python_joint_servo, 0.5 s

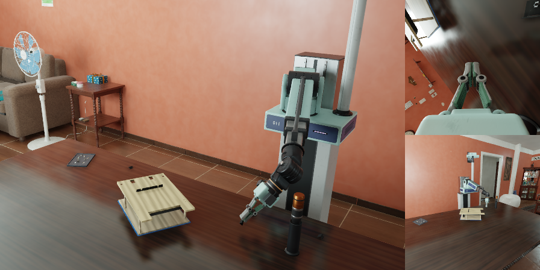R joints -18 68 35 57 -47 -53 1, 659 52 52, 52 -45 -72, -45 58 -68, 0. Torso joints 690. Base. Camera 1734 568 792, -78 -52 -35, -56 83 3
arm.servo_j([-0.307, 1.193, 0.035, 0.057, -0.828, -0.924, 0.024])
arm.gripper.move(0.000)
torso.move(0.690)
base.move(0.000, 0.000, 0.000)

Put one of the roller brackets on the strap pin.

arm.servo_j([-0.335, 1.212, 0.048, 0.070, -0.827, -1.072, -0.727])
